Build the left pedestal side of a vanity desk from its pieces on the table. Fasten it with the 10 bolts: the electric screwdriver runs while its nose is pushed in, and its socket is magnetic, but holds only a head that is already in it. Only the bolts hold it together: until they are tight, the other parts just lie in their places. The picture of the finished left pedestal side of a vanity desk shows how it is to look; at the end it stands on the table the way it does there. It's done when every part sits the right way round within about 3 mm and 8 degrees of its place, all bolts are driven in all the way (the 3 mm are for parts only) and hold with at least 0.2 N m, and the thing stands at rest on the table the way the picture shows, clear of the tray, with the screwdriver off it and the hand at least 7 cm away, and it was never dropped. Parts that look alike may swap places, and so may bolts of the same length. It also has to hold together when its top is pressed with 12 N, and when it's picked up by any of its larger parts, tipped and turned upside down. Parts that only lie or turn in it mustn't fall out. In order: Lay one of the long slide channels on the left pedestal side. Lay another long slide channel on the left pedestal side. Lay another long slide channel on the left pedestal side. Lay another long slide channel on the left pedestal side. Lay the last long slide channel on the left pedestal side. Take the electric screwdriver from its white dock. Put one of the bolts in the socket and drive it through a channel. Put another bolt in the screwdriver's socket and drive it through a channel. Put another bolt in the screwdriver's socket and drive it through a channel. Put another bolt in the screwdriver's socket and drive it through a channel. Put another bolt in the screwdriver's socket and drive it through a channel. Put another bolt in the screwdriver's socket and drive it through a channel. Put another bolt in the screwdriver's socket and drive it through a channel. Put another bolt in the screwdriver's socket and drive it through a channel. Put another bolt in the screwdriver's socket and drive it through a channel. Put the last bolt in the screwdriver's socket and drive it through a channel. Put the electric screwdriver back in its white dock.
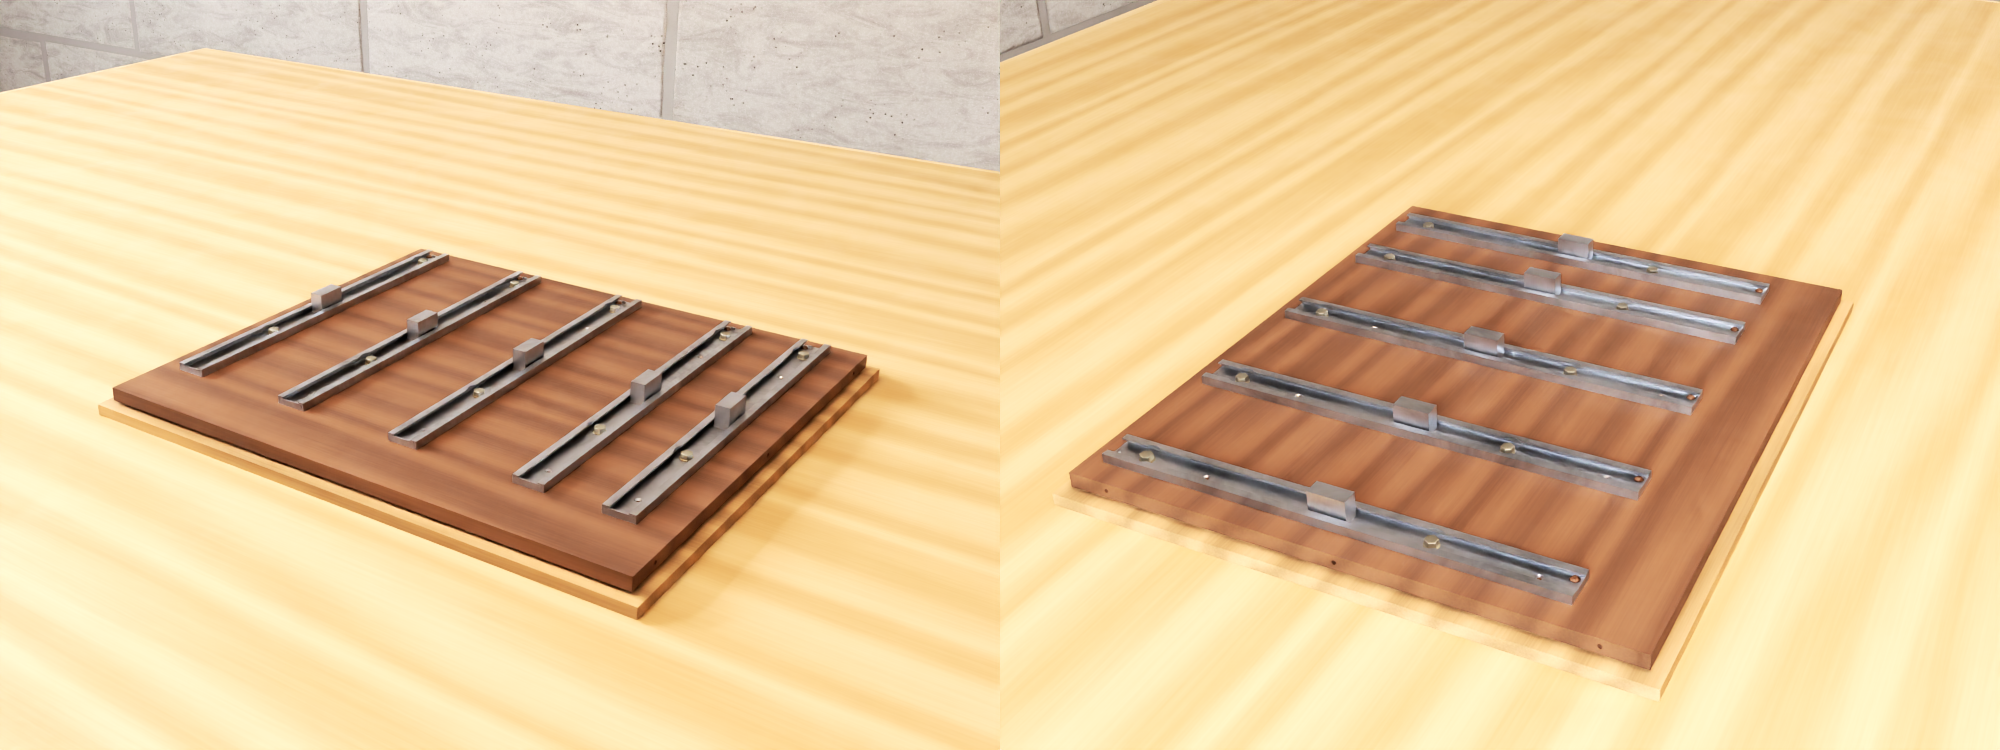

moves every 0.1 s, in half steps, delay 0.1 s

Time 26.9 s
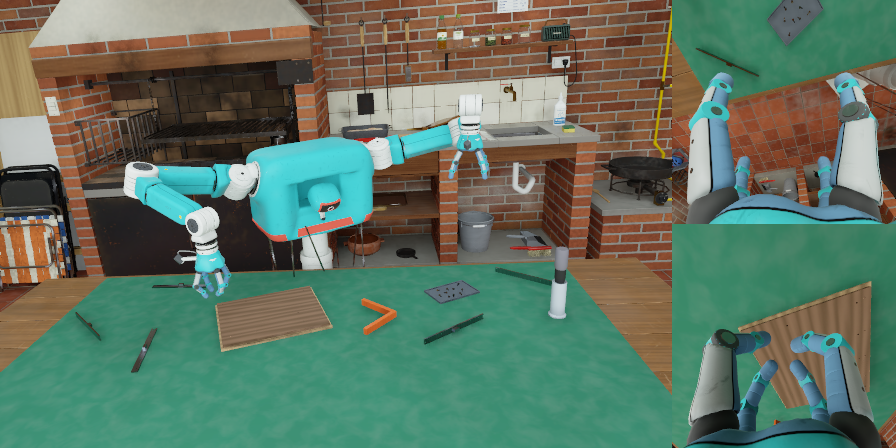C520 R400663578501600500574499567044t500468622i525500621m500525621r475500621e348586623 L603608658499600501411500455126t500573623i573500623m500427623r427500623e612586722

R412538472500490500500
R412536472500492500500
R411534469498492499500
R415530469498492499500
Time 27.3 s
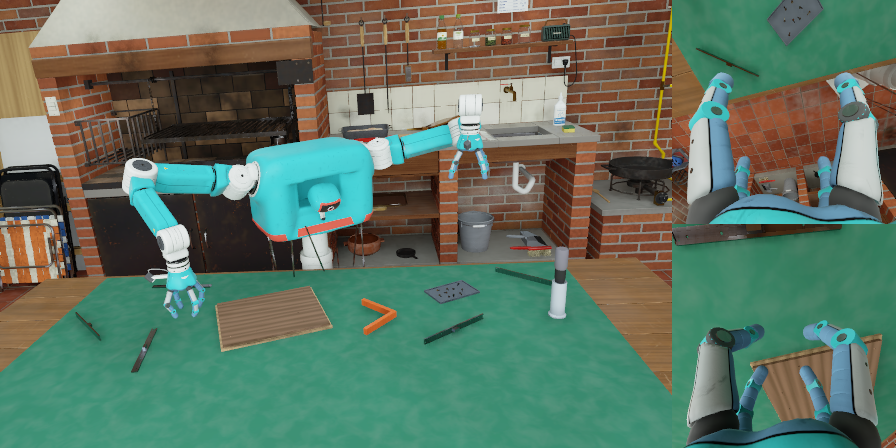C520 R381672571501600501570499572060t500463623i537500623m500537623r463500623e346585626 L603608658499600501411500455126t500573623i573500623m500427623r427500623e612586722

R425526473499492502500
R442520478499494502500
R461512484500496500500
R482504492500498500500
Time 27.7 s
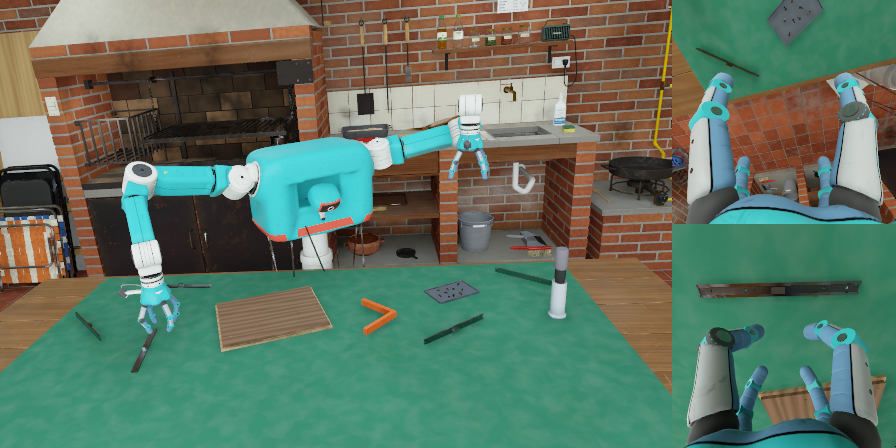C520 R364678565501600500565500576061t500463623i537500623m500537623r463500623e346588625 L603608658499600501411500455126t500573623i573500623m500427623r427500623e612586722

R494498500
hold
hold
hold
